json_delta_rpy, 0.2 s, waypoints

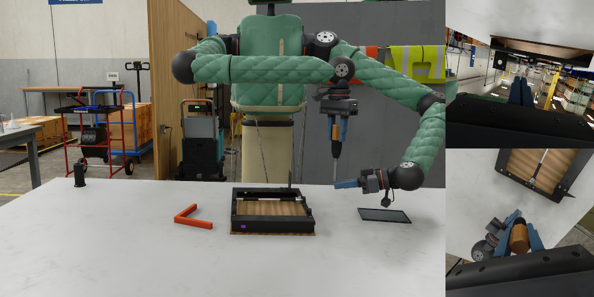R 707 208 267, 1 1 -100, -74 -67 -1, 30. L 710 221 108, -25 -94 -24, 97 -26 0, 2. Camera 1870 -38 475, -97 -10 -21, -10 99 0

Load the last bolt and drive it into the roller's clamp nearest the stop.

{"right": {"position": {"x": 2.3, "y": 1.1, "z": -0.7}, "rotation": {"roll": -0.4, "pitch": 0.1, "yaw": 0.0}, "grip": 0.19}, "left": {"position": {"x": 0.3, "y": 0.9, "z": 1.2}, "rotation": {"roll": -0.3, "pitch": 0.1, "yaw": 0.0}, "grip": 0.00}}
